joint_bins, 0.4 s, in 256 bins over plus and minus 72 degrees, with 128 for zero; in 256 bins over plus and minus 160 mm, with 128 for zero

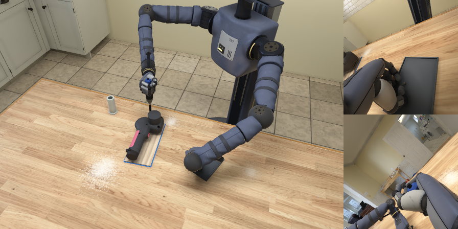R joints 98 33 -124 100 94 35 85, 554 52 270, -18 98 2, 98 18 8, 0, tips 37 65 102, 20 37 70, 6 36 70, -9 32 68, -21 29 65. L joints 73 42 -97 52 125 -94 -114, 496 325 -2, -20 3 -98, 52 85 -8, 4, tips 18 -33 105, 18 -62 108, 7 -43 74, -10 -40 66, -21 -40 59. Torso joints 634. Base. Camera 992 855 1016, -38 -60 -70, -84 53 0

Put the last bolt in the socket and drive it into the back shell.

128 129 131 128 127 125 129 0 128 128 128 128 128 128 128 128 128 128 128 128 127 127 128 130 130 128 131 128 127 130 32 129 129 128 128 129 127 128 128 128 128 128 128 128 128 128 121 128 128 128
